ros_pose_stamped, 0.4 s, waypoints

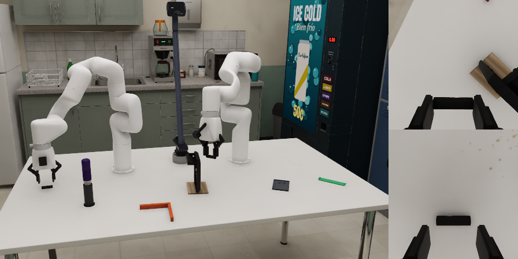R 220 -696 56, 0 0 -100, -7 100 0, 56. L 475 42 225, 16 -3 -99, -82 -56 -12, 48. Camera 1999 -380 785, -94 21 -28, 22 98 0
right_pose: {position: {x: 0.2197, y: -0.6961, z: 0.0565}, orientation: {x: 0.034, y: -0.999, z: -0.001, w: 0.002}}
right_gripper: {position: 0.0561}
left_pose: {position: {x: 0.4750, y: 0.0423, z: 0.2245}, orientation: {x: -0.881, y: 0.466, z: -0.080, w: 0.024}}
left_gripper: {position: 0.0481}

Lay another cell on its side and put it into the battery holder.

right_pose: {position: {x: 0.2199, y: -0.6964, z: 0.0565}, orientation: {x: 0.043, y: -0.999, z: -0.002, w: 0.001}}
left_pose: {position: {x: 0.4122, y: -0.0078, z: 0.2303}, orientation: {x: -0.732, y: 0.681, z: -0.026, w: 0.025}}
left_gripper: {position: 0.0426}
